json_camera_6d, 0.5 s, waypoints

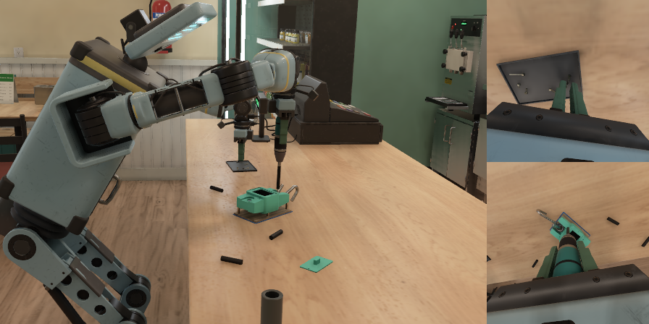R 113 -70 1615, -4 96 26, 10 26 -96, 37. L -8 -20 2220, -2 97 26, 16 -25 96, 9. Base. Camera 578, 2 -97 -26
{"right": {"position": [0.113, -0.070, 1.615], "rotation": [0.994, 0.010, 0.107, 0.100, 0.265, -0.959], "gripper": 0.037}, "left": {"position": [-0.008, -0.020, 2.220], "rotation": [-0.987, -0.063, 0.148, 0.159, -0.249, 0.955], "gripper": 0.009}, "base": [0.000, 0.000, 0.000]}

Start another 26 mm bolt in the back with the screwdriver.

{"right": {"position": [0.112, -0.059, 1.618], "rotation": [0.994, 0.010, 0.107, 0.100, 0.264, -0.959], "gripper": 0.000}, "left": {"position": [-0.013, -0.005, 2.224], "rotation": [-0.987, -0.062, 0.149, 0.160, -0.249, 0.955], "gripper": 0.010}, "base": [0.000, 0.000, 0.000]}
